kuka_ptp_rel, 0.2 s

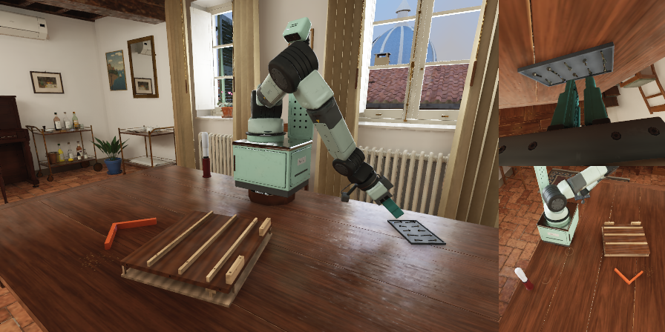R joints -39 69 40 121 -11 -24 -56, 31 465 60, -33 62 -71, -89 -45 3, 12. Camera 928 534 406, -80 -55 -24, -57 82 -1

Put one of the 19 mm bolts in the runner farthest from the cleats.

PTP_REL {A1 -2.33, A2 3.01, A3 -0.72, A4 -2.35, A5 -1.52, A6 -1.84, A7 -1.23}
